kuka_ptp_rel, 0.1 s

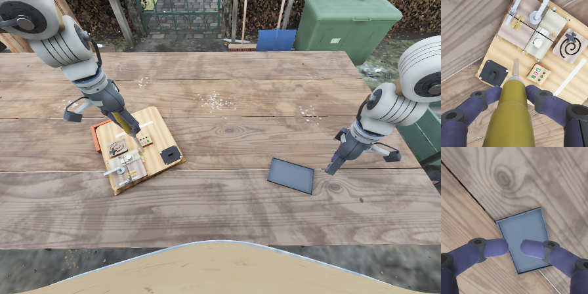R joints 103 48 -114 117 -73 0 17, 339 -319 117, -1 -1 -100, -77 64 0, 11, tips 0 -14 130, 0 13 131. L joints 114 33 -114 101 -72 14 39, 416 255 194, 4 -4 -100, 47 88 -2, 22, tips 0 19 145, 0 -20 146. Torso joints 500. Base. Head 0 57. Camera 92 0 595, 54 0 -84, 0 -100 0

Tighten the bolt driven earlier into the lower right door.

R: PTP_REL {A1 0.73, A2 0.14, A3 0.25, A4 0.44, A5 -0.52, A6 0.58, A7 0.31}
R: GRIP(10.8)
L: PTP_REL {A1 0.38, A2 -2.05, A3 -0.69, A4 -1.57, A5 0.98, A6 0.79, A7 4.91}
L: GRIP(6.9)
SET_torso({t1 -4.5})
